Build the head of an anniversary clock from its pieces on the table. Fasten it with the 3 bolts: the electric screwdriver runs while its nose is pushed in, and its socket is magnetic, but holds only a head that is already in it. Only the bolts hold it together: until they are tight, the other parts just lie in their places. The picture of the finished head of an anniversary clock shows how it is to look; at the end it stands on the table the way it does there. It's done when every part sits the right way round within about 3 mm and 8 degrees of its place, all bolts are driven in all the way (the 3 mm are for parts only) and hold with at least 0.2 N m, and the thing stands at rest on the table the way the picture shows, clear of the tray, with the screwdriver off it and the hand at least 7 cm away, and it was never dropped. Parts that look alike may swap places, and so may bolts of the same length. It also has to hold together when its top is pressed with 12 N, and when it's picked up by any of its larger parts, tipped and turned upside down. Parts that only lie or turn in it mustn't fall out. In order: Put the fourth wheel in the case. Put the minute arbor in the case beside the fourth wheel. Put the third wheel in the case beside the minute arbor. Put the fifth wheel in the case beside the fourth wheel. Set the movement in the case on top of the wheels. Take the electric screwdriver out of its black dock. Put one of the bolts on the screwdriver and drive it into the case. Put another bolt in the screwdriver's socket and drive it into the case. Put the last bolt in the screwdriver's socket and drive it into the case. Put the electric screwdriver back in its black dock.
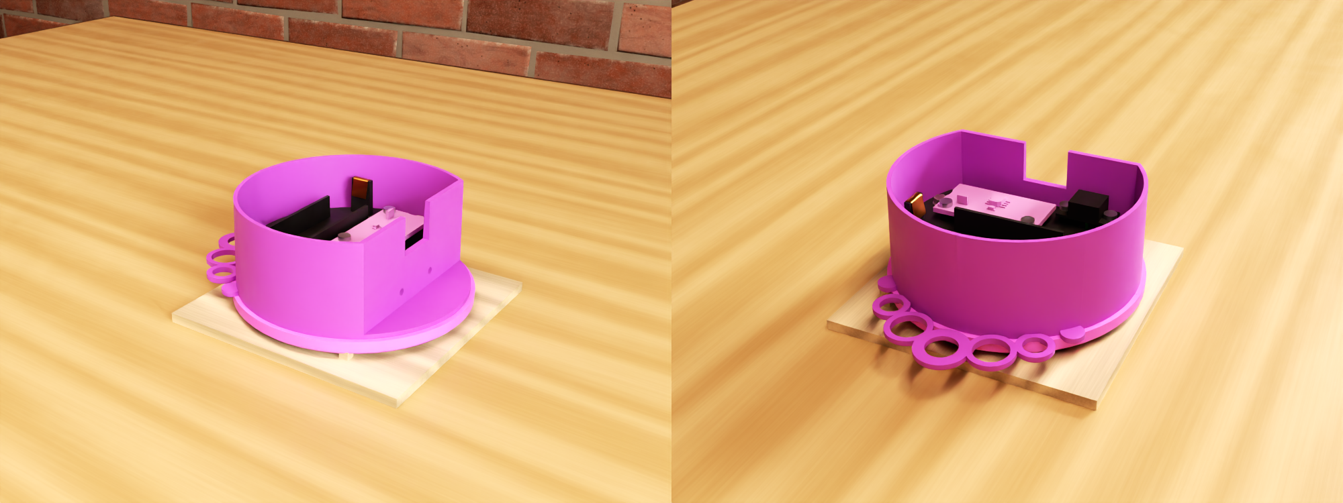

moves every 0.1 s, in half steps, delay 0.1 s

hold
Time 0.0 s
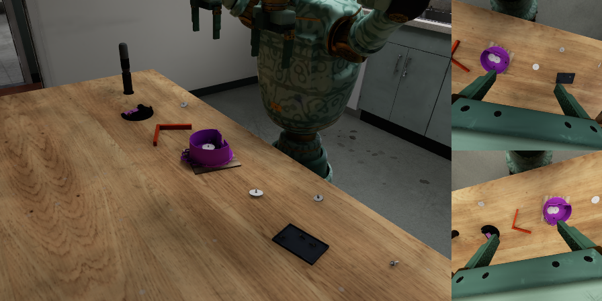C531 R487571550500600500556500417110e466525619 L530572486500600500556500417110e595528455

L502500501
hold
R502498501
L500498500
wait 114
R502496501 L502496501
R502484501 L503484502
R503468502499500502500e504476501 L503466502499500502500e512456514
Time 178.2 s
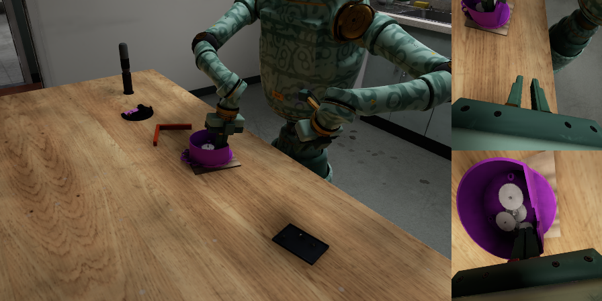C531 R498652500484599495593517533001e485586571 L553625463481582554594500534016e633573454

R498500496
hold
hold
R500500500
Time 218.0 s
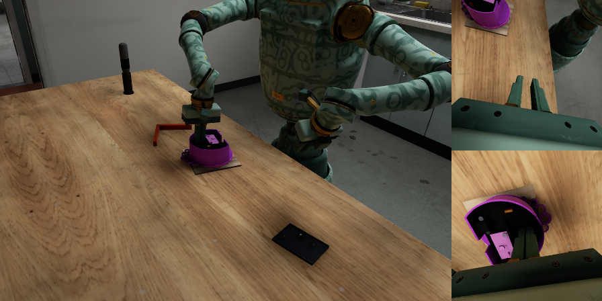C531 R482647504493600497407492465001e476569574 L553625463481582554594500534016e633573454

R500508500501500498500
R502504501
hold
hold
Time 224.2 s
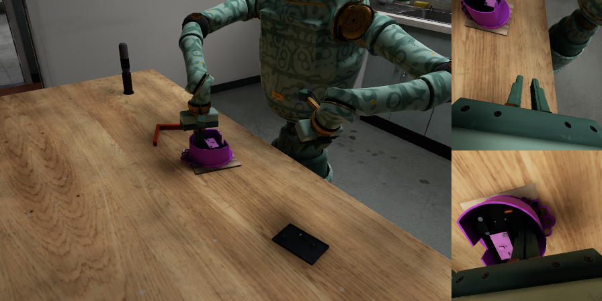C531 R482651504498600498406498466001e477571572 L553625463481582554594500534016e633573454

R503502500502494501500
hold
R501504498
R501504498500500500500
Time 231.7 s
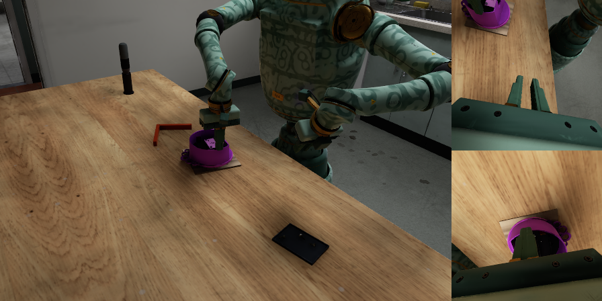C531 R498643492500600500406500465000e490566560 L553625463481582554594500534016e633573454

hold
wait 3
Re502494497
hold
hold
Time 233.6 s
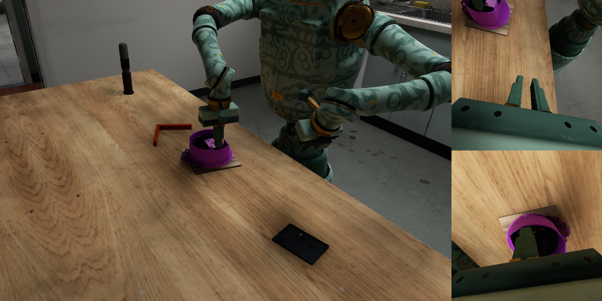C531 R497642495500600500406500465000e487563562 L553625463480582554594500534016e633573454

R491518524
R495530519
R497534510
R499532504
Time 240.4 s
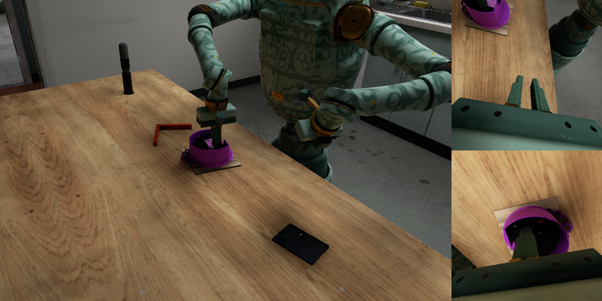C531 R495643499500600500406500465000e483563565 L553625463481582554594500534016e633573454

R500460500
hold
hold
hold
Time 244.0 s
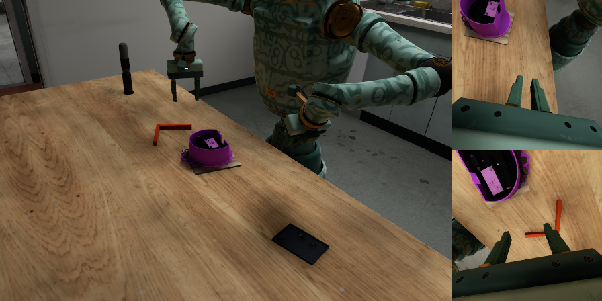C531 R468621538500600499402500481062e458543604 L548625471481582554594500534016e627573461

R440468588503514500500
R440468588501512498500
R439470589501512498500
R439472592502514501500
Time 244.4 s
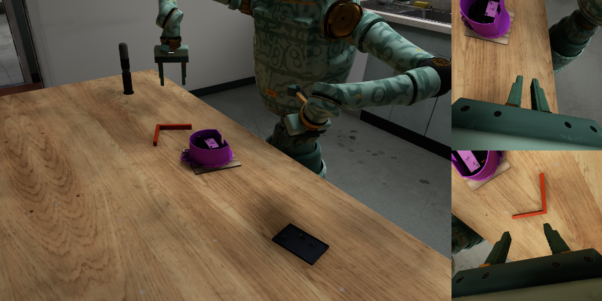C531 R456615556500600499401500490062e454539623 L548625471481582554594500534016e627573461

R439472592502514501500
R438474591503514500500
R439476587501514498500
R437478588501514498500
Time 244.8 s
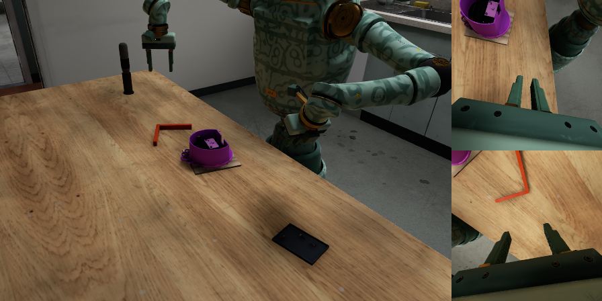C531 R443609575500600499400500500062e454536643 L548625471481582554594500534016e627573461

R438480591502514501500
R439482589502514501500
R439484589503514500500
R436484593503514500500
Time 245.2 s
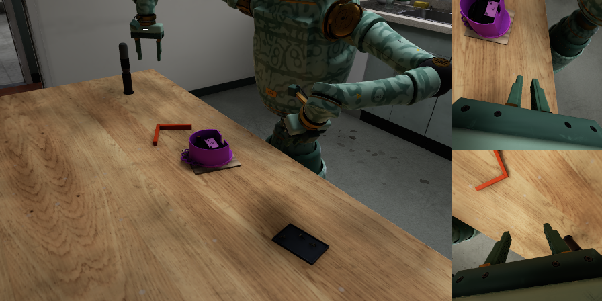C531 R429605596500600499401501511062e459538661 L548625471481582554594500534016e627573461

R436486593502512501500
R435486591500512500500e515522542
R436488593501514498500
R435492594503516500500
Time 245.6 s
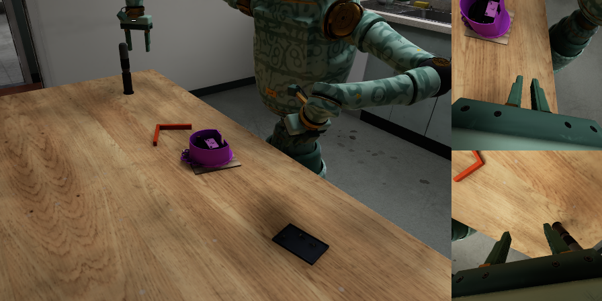C531 R417602612501600498402501519062e462540669 L548625471481582554594500534016e627573462

R434494593502514501500
R435496591502514501500
R436496590502514501500e499516504
R442498582502512501500
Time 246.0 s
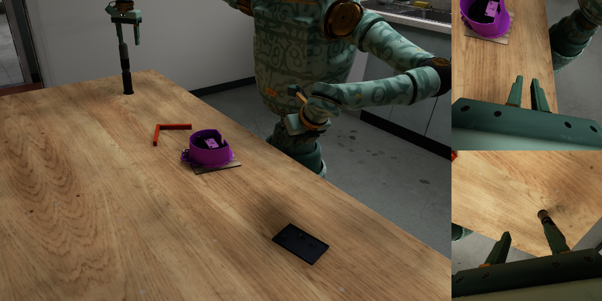C531 R404601632501600499404501529062e464543673 L548625471481582554594500534016e627573462

R451502571502510501500
R464500551502508501500
R476500537502506501500
R488498518
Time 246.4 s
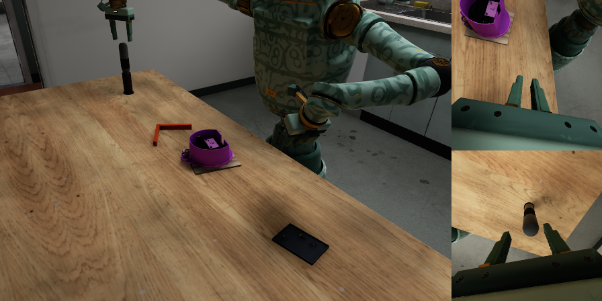C531 R395601645500600499407501536062e463545672 L548625471481582554594500534016e627573461

hold
hold
hold
hold
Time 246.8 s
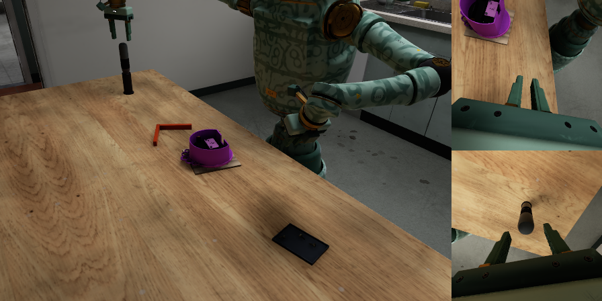C531 R394601646500600499407500536062e462545671 L548625471481582554594500534016e627573461

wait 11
R500500500500500500494
R502506501
R503516502
R505534504
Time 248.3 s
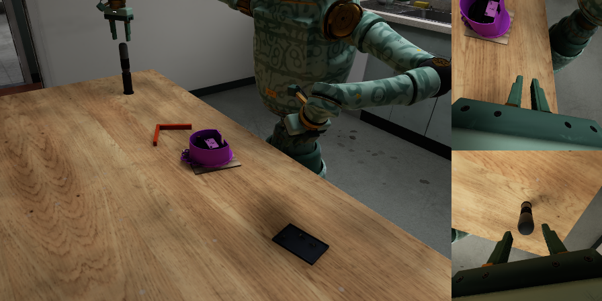C531 R394603646500600499407500536056e463545672 L548625471481582554594500534016e627573461

R503552502
R504568501
R503574500
R502566501
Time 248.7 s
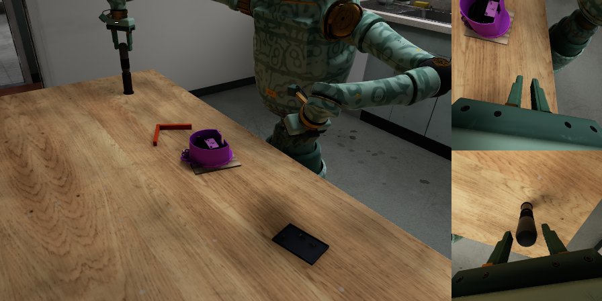C531 R395616647500600500407500536056e462551672 L548625471481582554594500534016e627573461

R500550500
R500534500
R500518500500500500500
R502508501
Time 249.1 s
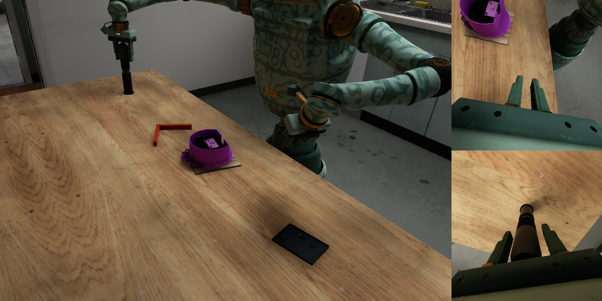C531 R395624647500600500407500536056e461553671 L548625471481582554594500534016e627573461

R502502501500500500460
R500500500500500500460
R500498500500500500460
R500498500500500500490
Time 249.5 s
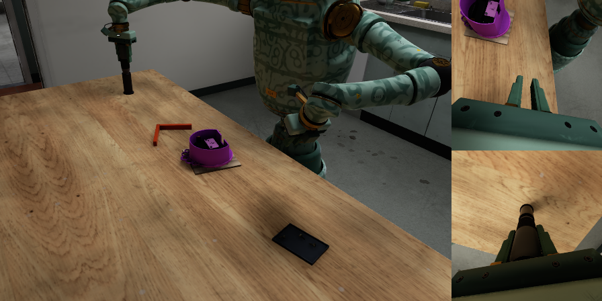C531 R395625647501600500407501536037e461554671 L548625471481582554594500534016e627573461

R500498500500500500490
R500498500499500502490
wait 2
R500498500500500500500
hold
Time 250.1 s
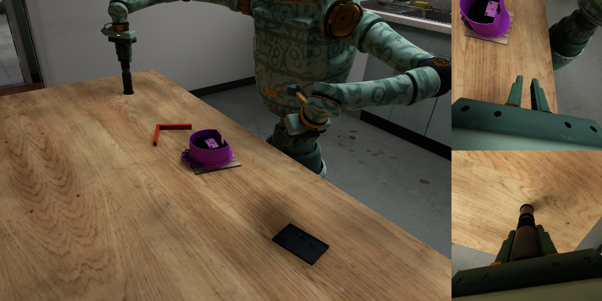C531 R395625647500600499407501536037e461554671 L548625471481582554594500534016e627573461

hold
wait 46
R501494498
R501486498
R501472498
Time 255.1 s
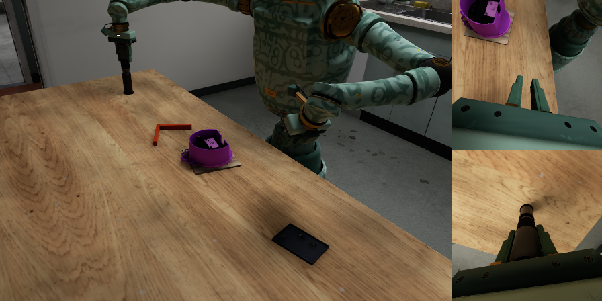C531 R395625647501600500407501536037e461554671 L548625471481582554594500534016e627573461

R500454500
R499438502
R502428501
R502418501
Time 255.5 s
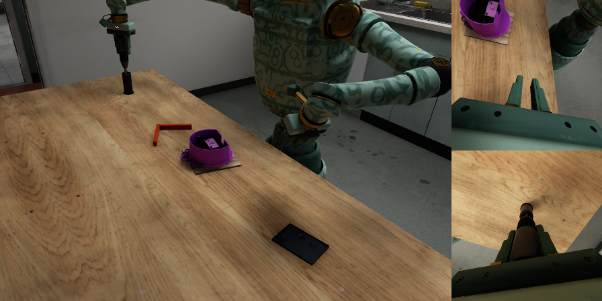C531 R394615647500600499407501536037e462551672 L548625471481582554594500534016e627573461

R503412500
R501418498
R501434498
R501452498
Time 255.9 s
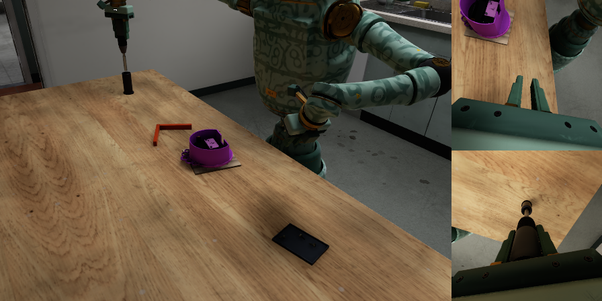C531 R395598647500600499407501536037e463545672 L548625471481582554594500534016e627573461

R502468501
R502482501
hold
hold
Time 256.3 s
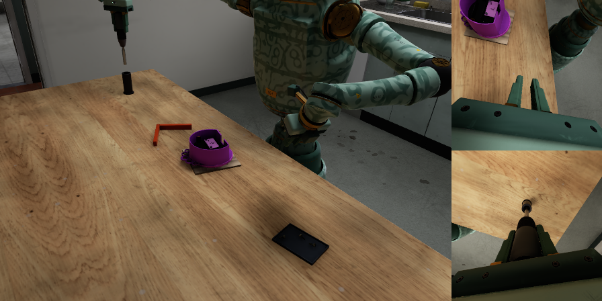C531 R394593647500600500407501536037e463542671 L548625471481582554594500534016e627573461

hold
hold
B500505500
B500516501
B500529501
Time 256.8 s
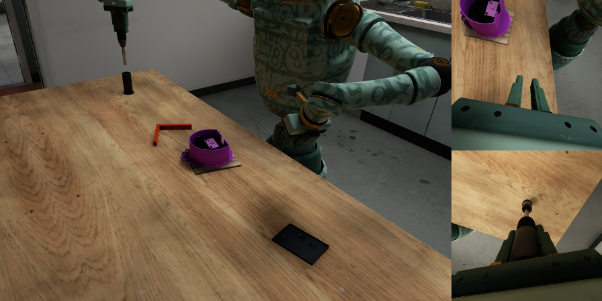C531 R395594646501600499407501536037e463542671 L548625470481582554594500534016e628573461

B500538502
B500537502
B500529501
B500515500
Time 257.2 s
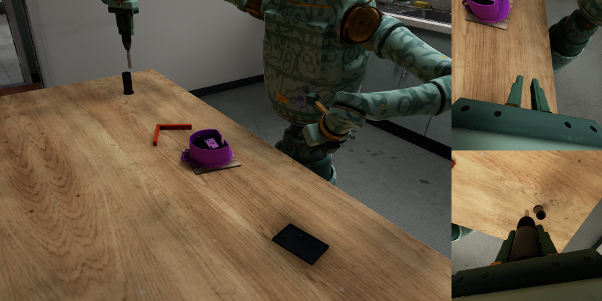C531 R404592632500600500407500536037e471542659 L558625457480582554594500534016e636573450

hold
hold
hold
hold
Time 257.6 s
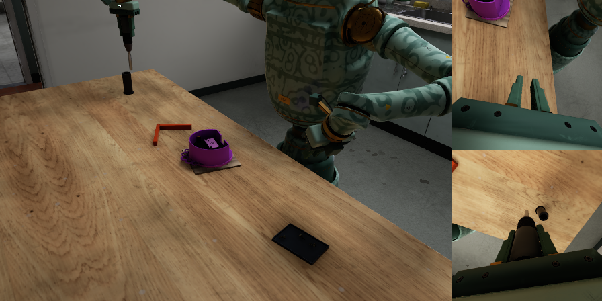C531 R404593631501600499407501536037e473542656 L558625456480582554594500534016e638573447

hold
hold
hold
hold
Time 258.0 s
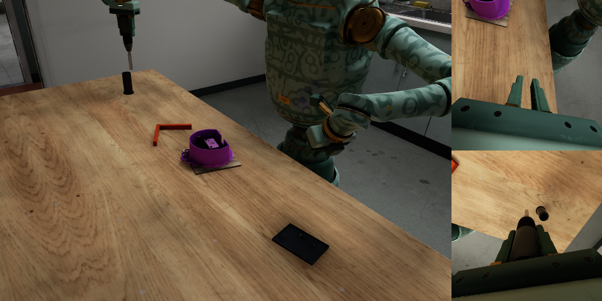C531 R404593631501600499407501536037e473542655 L558625456480582554594500534016e638573447

hold
hold
hold
L501500496498500499484
L498504486496500499500
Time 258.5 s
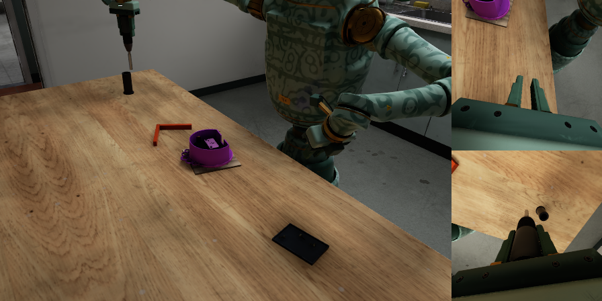C531 R404593631501600500407501536037e473542656 L558625456481582554594500534016e638573447

L497510472491500498500
L496516453484500495500
L491522434479500491500
L488528416473500489500
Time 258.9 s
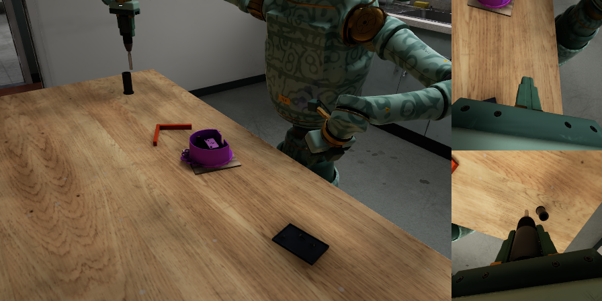C531 R404593631500600500407501536037e473542656 L557628448483587547594500534000e636575446

L486534405469500488500
L486534399466500488500
L485534396466500488500
L487532398466500488500
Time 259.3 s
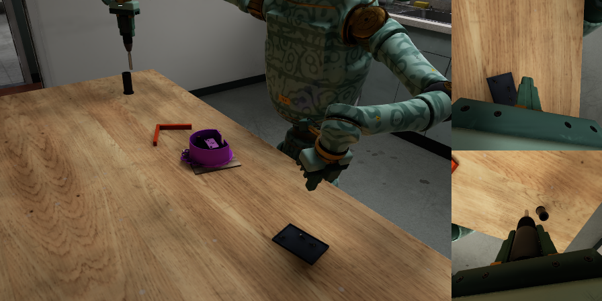C531 R404593631500600500407501536037e473542656 L554634428490596527594500534000e626581445

L488530403466500488500
L489524417469500491500
L491520434475500493500
L495514452482500493500
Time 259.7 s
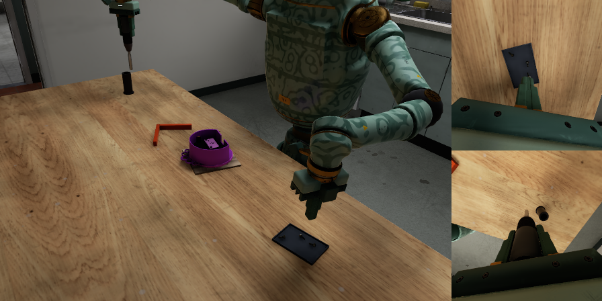C531 R404593631500600500407501536037e473542656 L551641408498600505594500534000e613586444

L498508470488500496500
L501502486
hold
hold
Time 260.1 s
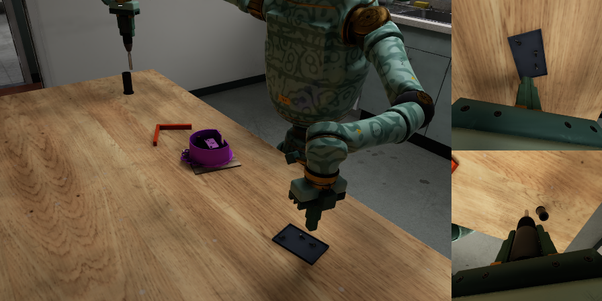C531 R404593631501600500407501536037e473542656 L550642404501600500594499534000e611587444

L500500500
hold
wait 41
L502506507500494500514
L504526524499476502510
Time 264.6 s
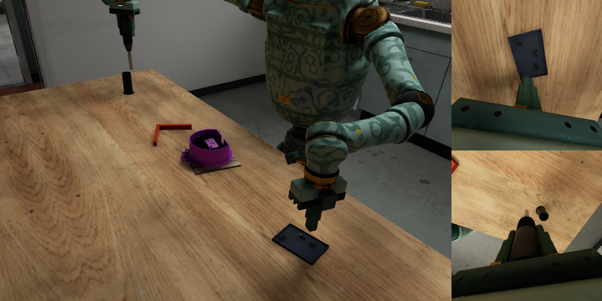C531 R404593631501600500407501536037e473542656 L550642404500600500594500534000e611587444

L506542541499460502500
L505550548502454501500
L506542538502462501500
L504524521500478500500
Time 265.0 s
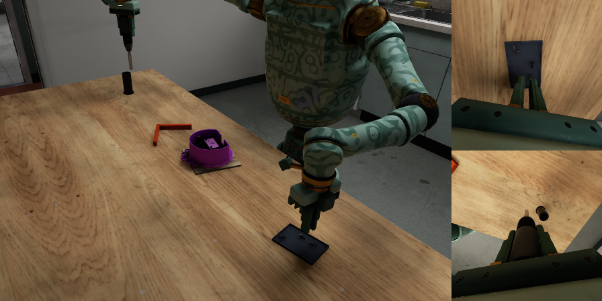C531 R404593631501600500407501536037e473542656 L551651412500600500581500558010e616590446

hold
hold
hold
hold
hold
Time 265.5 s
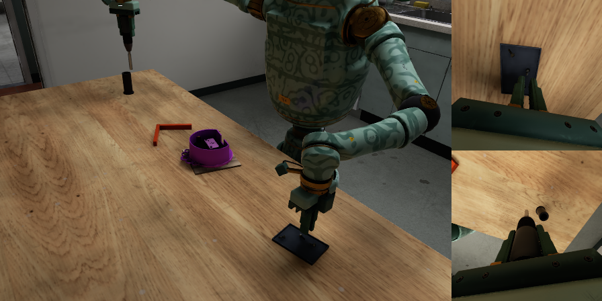C531 R404593631501600500407501536037e473542656 L551653414500600500577500563010e616590446

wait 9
L502502501
L502512501500498500500
L503524500500496500500
L503532500500494500500
L501532498
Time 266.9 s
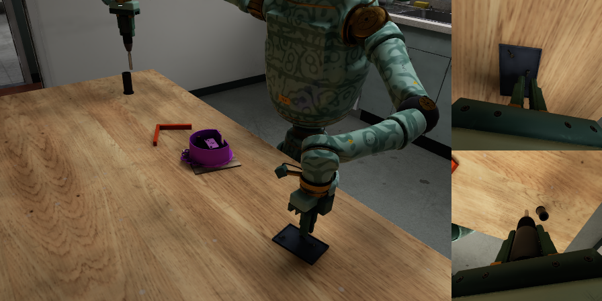C531 R404593631501600500407501536037e473542656 L551655414500600500577500564010e616591447

L502524501
L502514501
hold
L500502500500500500490
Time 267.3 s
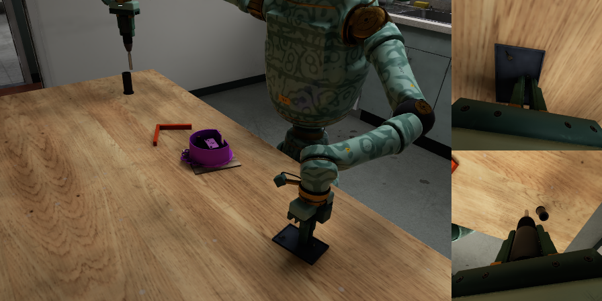C531 R404593631501600500407501536037e473542656 L552660414500600500575500566010e615594448

hold
hold
hold
hold
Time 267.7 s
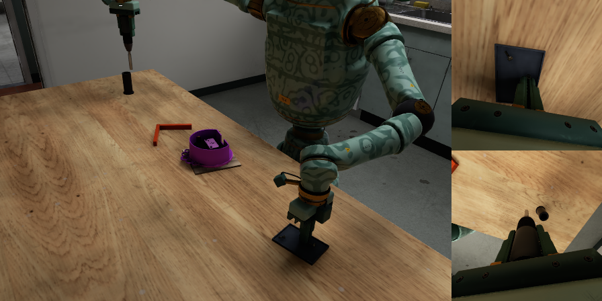C531 R404593631500600499407501536037e473542656 L552660414500600500575500566003e614594448

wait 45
R505496494 L503498500
R512496484498500499500 L503492500
R522496469 L499484504500498503500
R536496452498500496500 L493474515503498505500
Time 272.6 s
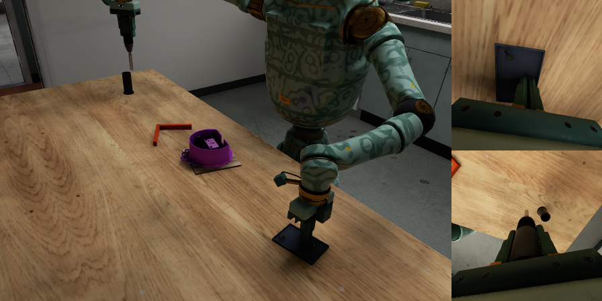C531 R407593627501600499407501536037e473543656 L551659414499600500575500566003e615593448

R550498435497500495500 L485470532508496512500
R556498420495500493500 L476468550513494518500
R563498412495500493500 L467470571520494523500
R565496412493500492500 L460472588525492530500
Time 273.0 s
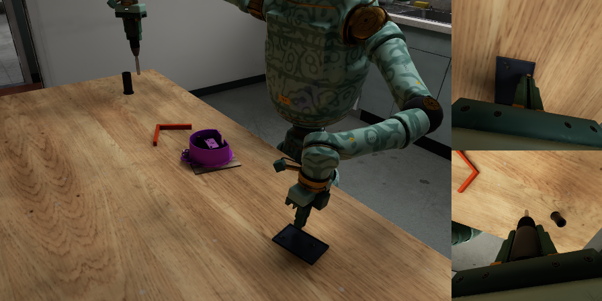C531 R416593614504600497407505536037e473543657 L548653422490599506573503569003e618591447

R567496410493500492500 L454474599529490534500
R565498409493500492500 L452474602529490534500
R562498409495500493500 L450474601529490534500
R564496410495500493500 L450472601531490535500
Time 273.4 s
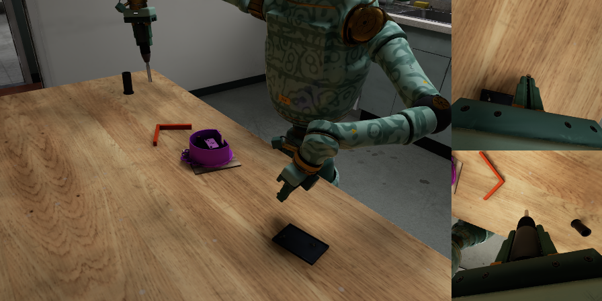C531 R429594595509599493407511536037e472543654 L538648442467592523567505574003e625591448

R564496410495500493500e485492465 L452472602532492533500
R563498412493500492500 L454472599531492532500
R563498412493500492500 L454474593529492531500
R562500409493500492500 L453480588527494527500e500548526
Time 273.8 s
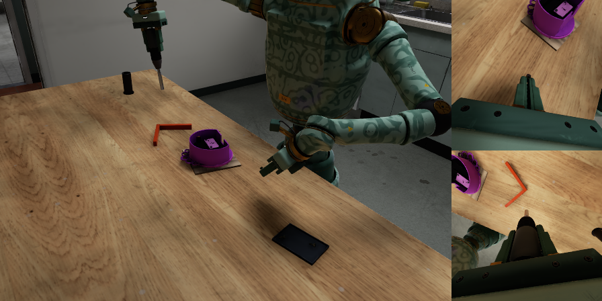C531 R444594574515598489408518535037e468542644 L527642465444572540560503580003e629596453

R564498407495500493500e482496445 L457486570519496521500
R566498407495500493500 L462494554514496514500
R566496407494500495500 L473496534508498509500
R564498410493500492500 L483502522
